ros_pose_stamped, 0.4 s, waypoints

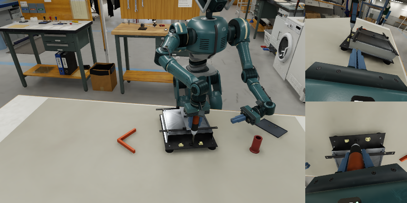R 590 -303 157, -6 0 -100, 0 -100 0, 34. L 554 -58 105, 0 -98 -21, -100 0 0, 2. Base. Camera 1366 -694 822, -82 19 -53, 24 97 -2
right_pose: {position: {x: 0.5898, y: -0.3025, z: 0.1566}, orientation: {x: 1.000, y: -0.001, z: -0.030, w: 0.001}}
right_gripper: {position: 0.0343}
left_pose: {position: {x: 0.5541, y: -0.0584, z: 0.1051}, orientation: {x: 0.550, y: -0.549, z: 0.445, w: 0.444}}
left_gripper: {position: 0.0018}
base: {forward: 0.0000, left: 0.0000, turn_left: 0.000}

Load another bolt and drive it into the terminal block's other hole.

right_pose: {position: {x: 0.5898, y: -0.3025, z: 0.1606}, orientation: {x: 1.000, y: -0.001, z: -0.030, w: 0.000}}
right_gripper: {position: 0.0000}
left_pose: {position: {x: 0.5542, y: -0.0583, z: 0.1050}, orientation: {x: 0.550, y: -0.549, z: 0.445, w: 0.444}}
left_gripper: {position: 0.0000}
base: {forward: 0.0000, left: -0.0002, turn_left: -0.001}
